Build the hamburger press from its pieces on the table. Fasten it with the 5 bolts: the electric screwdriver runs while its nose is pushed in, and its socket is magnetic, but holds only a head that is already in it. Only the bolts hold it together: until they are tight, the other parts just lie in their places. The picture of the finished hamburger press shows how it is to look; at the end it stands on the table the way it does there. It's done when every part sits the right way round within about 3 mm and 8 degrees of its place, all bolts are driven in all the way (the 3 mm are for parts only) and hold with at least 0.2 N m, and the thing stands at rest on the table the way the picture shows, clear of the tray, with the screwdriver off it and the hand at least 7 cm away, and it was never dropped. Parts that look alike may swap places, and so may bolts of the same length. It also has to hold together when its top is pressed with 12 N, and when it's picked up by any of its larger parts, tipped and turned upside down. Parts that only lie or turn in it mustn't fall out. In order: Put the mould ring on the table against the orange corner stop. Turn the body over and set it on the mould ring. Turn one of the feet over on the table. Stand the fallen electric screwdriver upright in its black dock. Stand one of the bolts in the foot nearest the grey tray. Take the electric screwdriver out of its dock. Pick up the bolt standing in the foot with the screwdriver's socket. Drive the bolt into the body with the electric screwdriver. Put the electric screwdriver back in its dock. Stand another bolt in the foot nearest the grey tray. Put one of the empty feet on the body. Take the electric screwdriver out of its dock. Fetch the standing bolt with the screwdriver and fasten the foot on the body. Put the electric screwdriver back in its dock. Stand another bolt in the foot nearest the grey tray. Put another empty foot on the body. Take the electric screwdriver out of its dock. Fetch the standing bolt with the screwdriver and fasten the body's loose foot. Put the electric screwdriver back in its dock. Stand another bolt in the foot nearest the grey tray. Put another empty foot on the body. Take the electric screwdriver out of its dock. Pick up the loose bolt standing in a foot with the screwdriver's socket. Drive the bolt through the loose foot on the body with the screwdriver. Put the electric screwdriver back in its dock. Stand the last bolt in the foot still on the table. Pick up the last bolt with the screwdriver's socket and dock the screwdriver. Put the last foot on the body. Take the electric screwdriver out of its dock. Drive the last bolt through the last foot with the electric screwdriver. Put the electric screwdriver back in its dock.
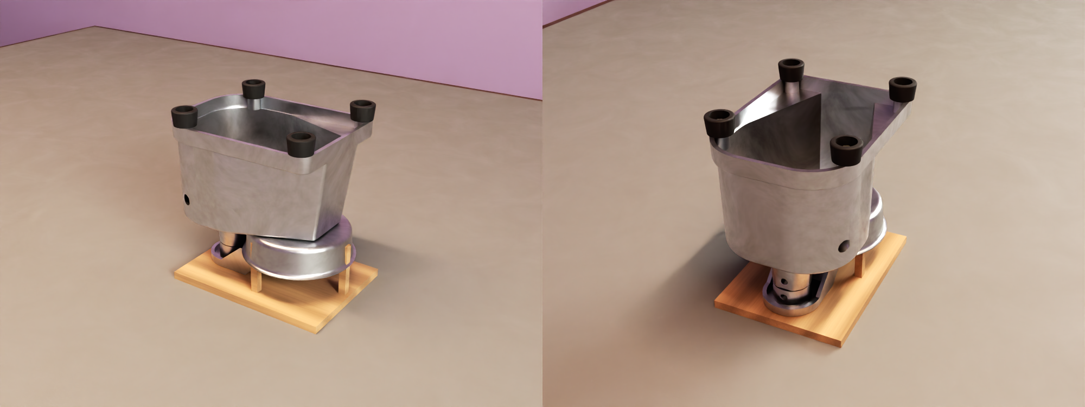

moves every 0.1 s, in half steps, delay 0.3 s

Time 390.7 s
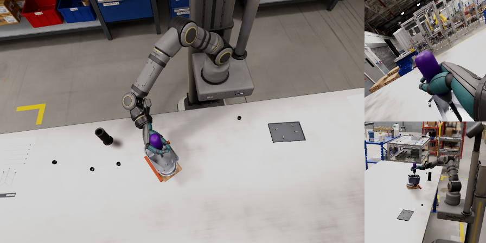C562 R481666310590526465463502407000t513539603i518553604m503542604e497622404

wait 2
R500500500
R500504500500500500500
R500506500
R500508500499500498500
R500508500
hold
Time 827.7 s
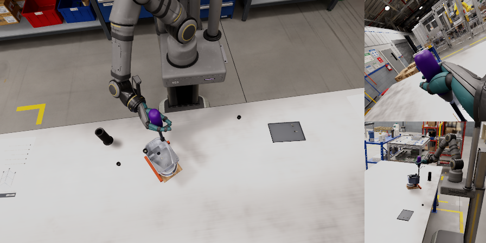C562 R483647325597520488488499401000t514542602i518566605m504544604e465579398

hold
hold
R502500499m500498500
R502504499
R500508500497500499500
R500510500m500497499
R497512499
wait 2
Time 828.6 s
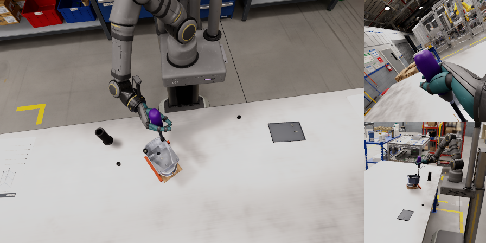C562 R483647325597520488489498401000t514542602i518566605m504544605e465579398

hold
R500498500
R500494500
R500490500502500499500
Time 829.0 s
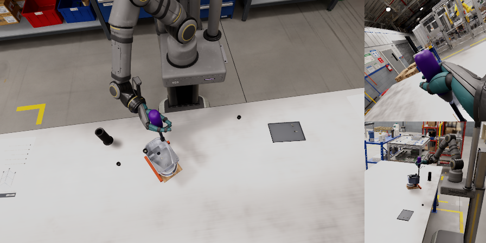C562 R483648325597520488489497401000t514542602i518566605m504544605e464580398

hold
hold
Rm500497498
hold
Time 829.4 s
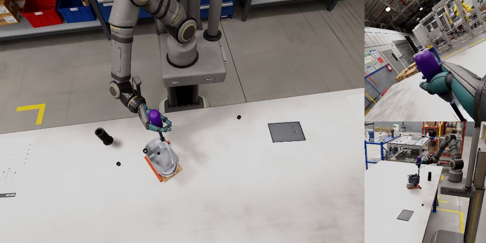C562 R483648325597520488488498401000t514542602i518566605m504544605e464579398

hold
hold
Rt499505498
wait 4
Rm500498500
hold
R502500499
R502502499m501497499
hold
R500504500
hold
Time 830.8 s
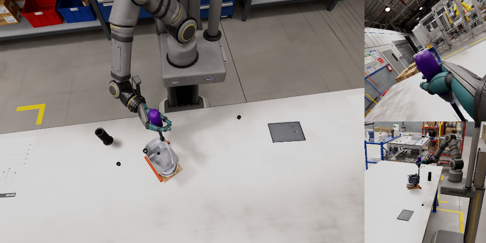C562 R483647325597519488488498401000t513542602i518566605m503544605e464579398

R499502498
R499502498
R499502498m500497498
R500504500
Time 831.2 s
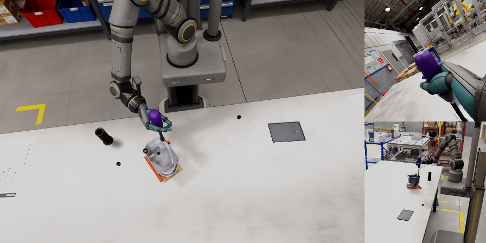C562 R483648325597519488488498401000t513542602i518566605m504544605e464579398

R500498500
hold
Rt499506498
hold
hold
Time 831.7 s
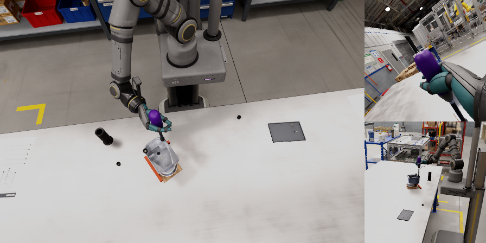C562 R483648325597519488489498401000t514542602i518566605m504544604e464580398

hold
hold
hold
hold
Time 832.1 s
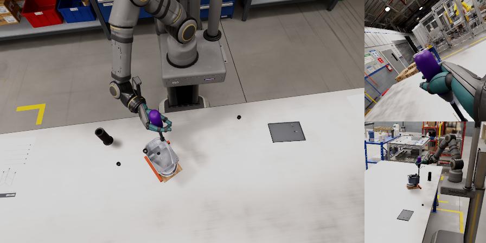C562 R483648325597519488488498401000t513542602i518566605m504544604e464579398

hold
R500502500
R500506500m500498500
R500510500498500501500
R499512498
R499510498499500498500m500497498
hold
Rt499506497
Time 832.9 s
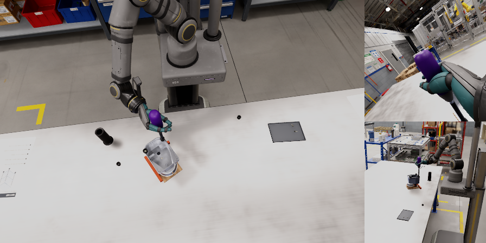C562 R483649325597519488489498401001t514542602i518566605m504545605e464580398

Rm500498500
hold
hold
Rm500497499
